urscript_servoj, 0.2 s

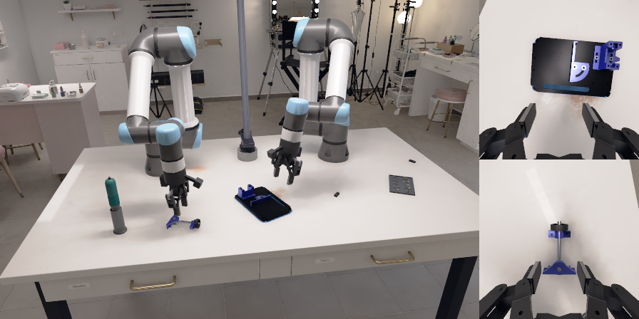R joints -4 8 124 132 87 -71, 523 -309 84, 1 5 -100, 92 -39 -1, 56. L joints 23 5 125 139 82 143, 432 81 118, 9 -19 -98, -88 -48 1, 70. Camera 1625 -210 785, -89 9 -44, 12 99 -3
servoj([-0.0761, 0.1384, 2.1597, 2.3028, 1.5170, -1.2438]) # right
rq_move(89) # right
servoj([0.4039, 0.0869, 2.1743, 2.4190, 1.4375, 2.4899]) # left
rq_move(46) # left

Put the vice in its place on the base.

servoj([-0.0744, 0.1506, 2.1721, 2.3349, 1.5172, -1.2420]) # right
servoj([0.3252, 0.0090, 2.2145, 2.3407, 1.4590, 2.4640]) # left
